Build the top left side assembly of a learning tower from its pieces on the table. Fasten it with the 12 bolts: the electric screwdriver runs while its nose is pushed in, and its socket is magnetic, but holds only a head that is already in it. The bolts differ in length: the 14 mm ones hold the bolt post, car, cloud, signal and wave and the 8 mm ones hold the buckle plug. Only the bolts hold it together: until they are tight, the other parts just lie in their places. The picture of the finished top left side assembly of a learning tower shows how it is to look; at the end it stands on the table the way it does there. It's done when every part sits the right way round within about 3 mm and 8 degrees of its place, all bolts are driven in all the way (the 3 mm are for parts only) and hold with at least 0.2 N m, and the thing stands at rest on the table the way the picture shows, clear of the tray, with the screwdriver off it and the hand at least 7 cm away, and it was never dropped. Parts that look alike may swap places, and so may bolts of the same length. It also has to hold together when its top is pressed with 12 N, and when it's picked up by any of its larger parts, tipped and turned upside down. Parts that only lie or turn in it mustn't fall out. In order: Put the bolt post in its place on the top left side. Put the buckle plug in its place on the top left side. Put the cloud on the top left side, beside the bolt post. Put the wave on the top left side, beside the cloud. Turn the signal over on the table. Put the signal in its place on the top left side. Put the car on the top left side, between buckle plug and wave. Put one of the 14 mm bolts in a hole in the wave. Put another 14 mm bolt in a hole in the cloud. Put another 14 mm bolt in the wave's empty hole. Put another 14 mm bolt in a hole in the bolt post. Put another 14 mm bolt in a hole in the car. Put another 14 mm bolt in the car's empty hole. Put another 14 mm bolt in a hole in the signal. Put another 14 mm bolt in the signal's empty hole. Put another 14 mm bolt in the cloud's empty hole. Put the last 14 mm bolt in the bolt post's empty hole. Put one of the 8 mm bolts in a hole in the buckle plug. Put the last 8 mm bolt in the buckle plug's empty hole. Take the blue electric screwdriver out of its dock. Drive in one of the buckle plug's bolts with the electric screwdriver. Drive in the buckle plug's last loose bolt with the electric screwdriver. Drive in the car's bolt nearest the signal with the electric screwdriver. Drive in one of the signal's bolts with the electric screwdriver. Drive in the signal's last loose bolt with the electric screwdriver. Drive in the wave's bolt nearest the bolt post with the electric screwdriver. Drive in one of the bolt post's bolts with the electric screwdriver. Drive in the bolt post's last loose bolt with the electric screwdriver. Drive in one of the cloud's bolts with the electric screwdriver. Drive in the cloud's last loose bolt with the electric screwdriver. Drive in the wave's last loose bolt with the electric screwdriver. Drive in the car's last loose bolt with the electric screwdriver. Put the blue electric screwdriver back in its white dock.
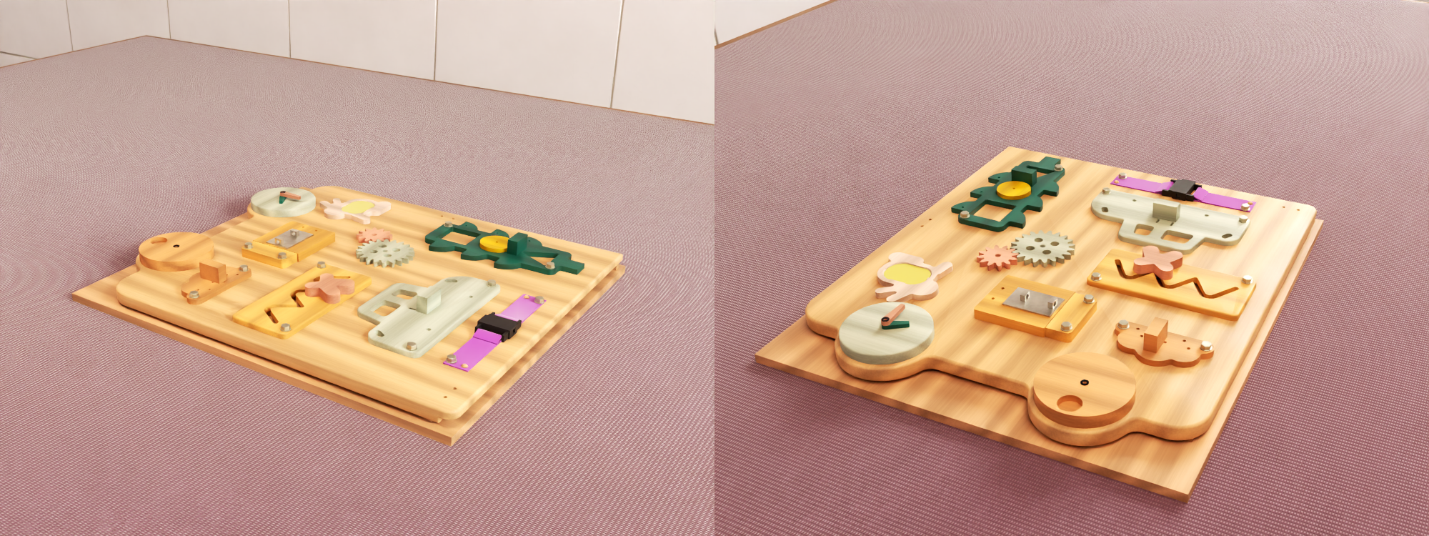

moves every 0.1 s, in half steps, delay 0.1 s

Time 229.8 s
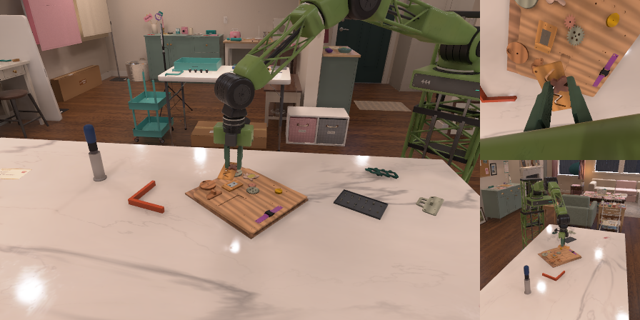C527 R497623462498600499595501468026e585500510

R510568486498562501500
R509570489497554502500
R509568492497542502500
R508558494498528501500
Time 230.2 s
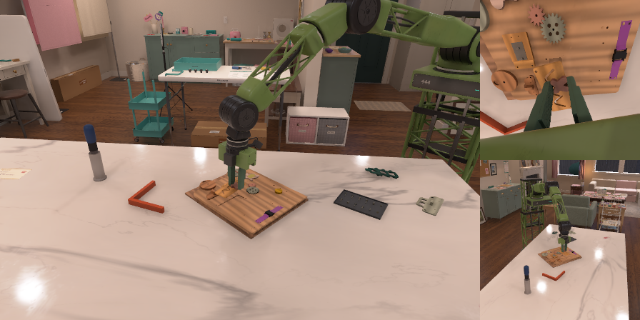C527 R499638460497600498574501433026e584509507

R504540495500514500500
R502522496500506500500
hold
hold
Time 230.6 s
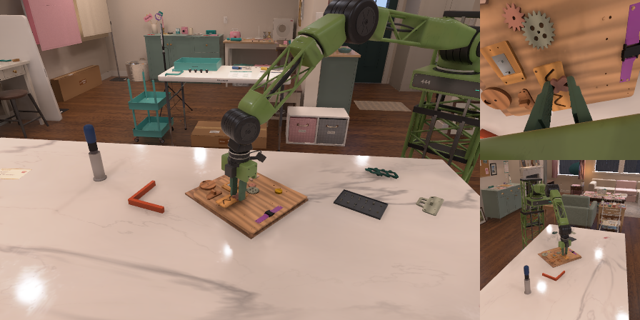C527 R500644459497600498569501428026e584513506

hold
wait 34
R498502501
R496504501
R496508501
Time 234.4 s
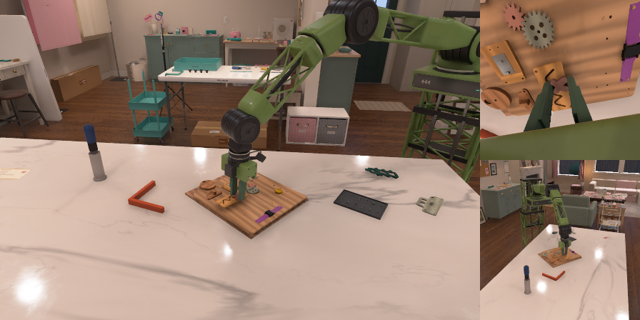C527 R499644459497600498570501428026e584514506

R498510501
R500508500
R500506500
R500506500
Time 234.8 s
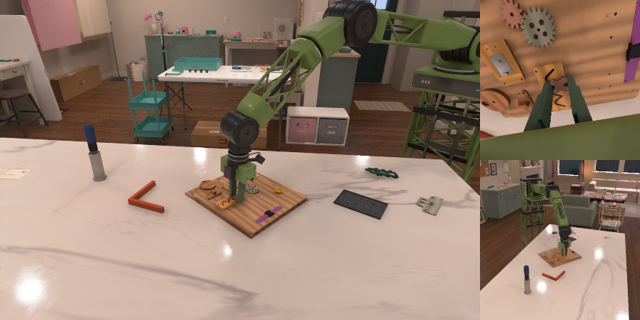C527 R499645459497600498570501428026e584516506

R500506500
R500506500
R500506500
R500506500
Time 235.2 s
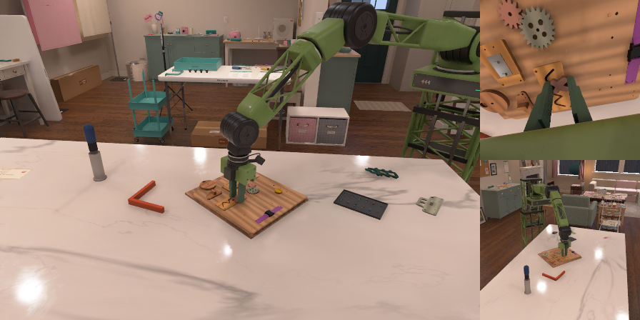C527 R499646459497600498570501428026e584516506

hold
hold
R500506500
hold
hold
R500506500499502498500
hold
R500506500500500500500
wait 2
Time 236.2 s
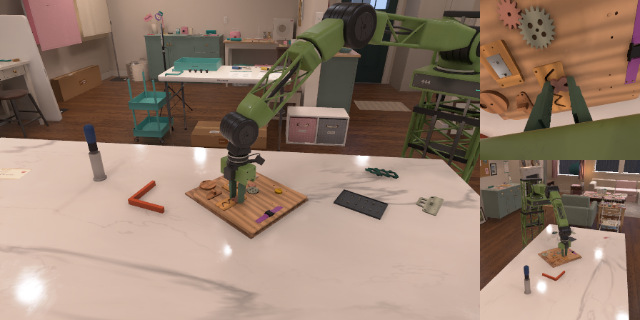C527 R499646459497600498569500428026e583517506

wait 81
R500504500
R500502500
R500500500500500500514
R500500500500500500508
hold
hold
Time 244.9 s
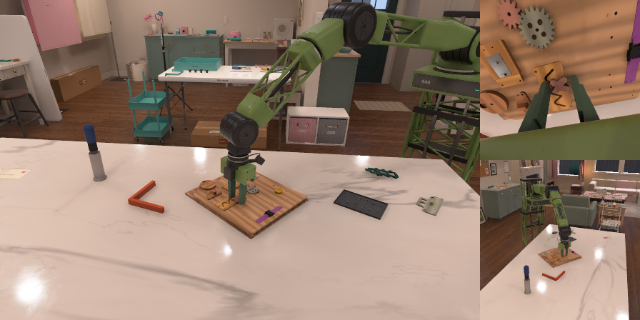C527 R499646459497600498569500428034e583517506

R500496500
R500490500
R500478500
R500460500
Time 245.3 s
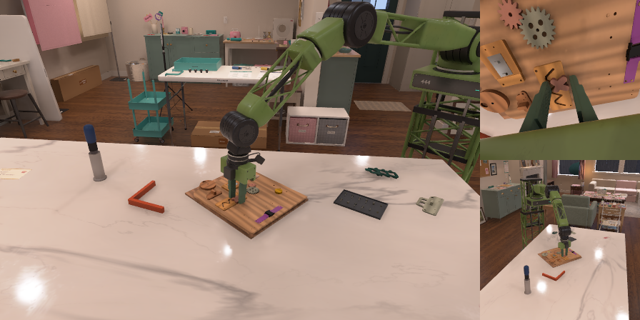C527 R499645459497600498569500428034e584514506

R499448498500500500513
R499444498
R499454498
R500466500
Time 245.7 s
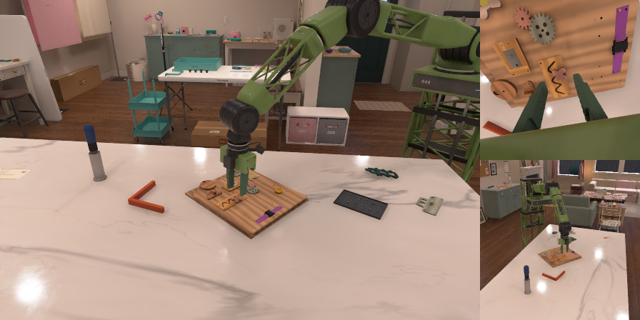C527 R499634459497600498569500428047e585506507

R501482502
R500494500
hold
hold
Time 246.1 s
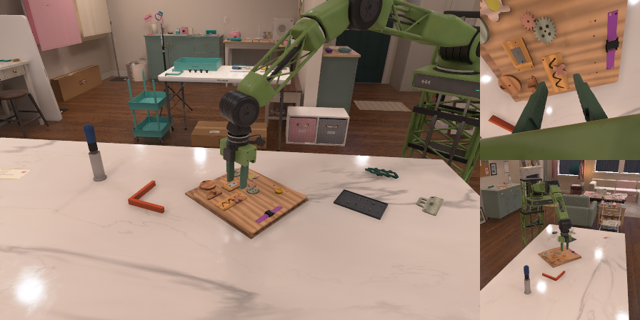C527 R499630459497600498569500428047e585504507

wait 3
B498502499
B494507495
B487515490
B480522485
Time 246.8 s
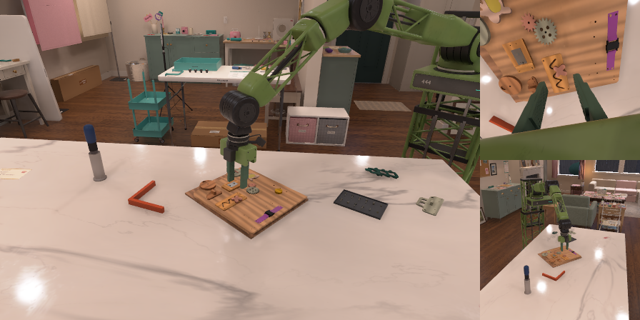C527 R500630461497600498569500427047e588504509

B474529481
B469534477
B463538474
B458542471
